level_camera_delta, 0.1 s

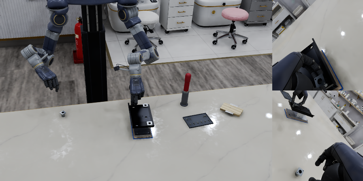R -437 986 1428, 14 98 -11, 77 -18 -61, 17, tips 16 25 124, 16 69 126, 6 44 74, -10 40 66, -22 39 59. L 7 1030 1383, -1 100 5, -12 -5 99, 21, tips 15 -28 124, 24 -64 125, 6 -65 125, -10 -43 56, -22 -42 51. Base. Camera 1149, 1 57 82, 100 -2 0

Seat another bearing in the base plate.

R500500500500500500499t500500500i500499500m500500500r500500500l500500500 L502501497510500501485t502483495i499509497m500507498r500500500l500500500 B500500500
